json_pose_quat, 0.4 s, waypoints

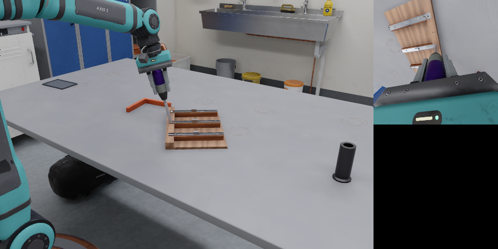R 585 149 150, 18 -12 -98, -83 51 -22, 35. Base. Camera 40 -858 526, 49 77 -41, 84 -54 -1
{"arm": {"position": [0.585, 0.149, 0.150], "rotation": [0.051, -0.486, 0.867, -0.098], "gripper": 0.035}, "base": [0.000, 0.000, 0.000]}

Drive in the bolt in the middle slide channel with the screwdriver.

{"arm": {"position": [0.579, 0.154, 0.150], "rotation": [0.067, -0.484, 0.864, -0.118], "gripper": 0.000}}
